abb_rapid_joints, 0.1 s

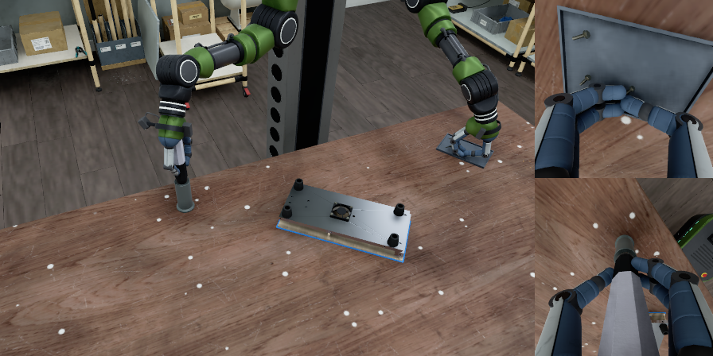R joints 76 8 90 19 -63 150, 237 -695 907, 0 1 -100, -66 75 1, 19, tips 0 -18 144, 12 17 146, -12 20 146. L joints -17 14 59 -23 -54 -128, 528 101 763, -19 -8 -98, 89 41 -20, 0, tips 0 5 129, 12 -6 131, -12 -6 131. Torso joints 743. Base. Camera 1071 -1044 1683, -59 44 -68, 59 81 2
T_ROB_R: MoveAbsJ [75.7,8.3,90.0,19.2,-63.2,150.3], vmax, fine, tool0;
T_ROB_R: g_MoveTo 19.4;
T_ROB_R: Set_thumb [0.0,-17.8,144.4];
T_ROB_R: Set_index [11.5,17.3,145.7];
T_ROB_R: Set_middle [-11.5,20.1,145.7];
T_ROB_L: MoveAbsJ [-16.8,14.1,59.2,-22.9,-54.0,-127.8], vmax, fine, tool0;
T_ROB_L: g_MoveTo 0.0;
T_ROB_L: Set_thumb [0.0,5.1,128.6];
T_ROB_L: Set_index [11.5,-6.3,130.9];
T_ROB_L: Set_middle [-11.5,-5.9,131.0];
Set_torso [742.7];
Set_base [0.0,0.0,0.0];

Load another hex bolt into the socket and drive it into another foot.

T_ROB_R: MoveAbsJ [75.6,8.3,89.7,19.1,-63.1,150.3], vmax, fine, tool0;
T_ROB_R: g_MoveTo 4.4;
T_ROB_R: Set_thumb [0.0,10.4,130.4];
T_ROB_R: Set_index [11.5,-5.6,134.8];
T_ROB_R: Set_middle [-11.5,-3.7,134.9];
T_ROB_L: MoveAbsJ [-16.8,14.3,58.2,-23.1,-53.3,-127.4], vmax, fine, tool0;
T_ROB_L: Set_thumb [0.0,3.3,127.6];
T_ROB_L: Set_index [11.5,-3.4,129.4];
T_ROB_L: Set_middle [-11.5,-3.0,129.5];
Set_base [0.0,0.2,0.0];
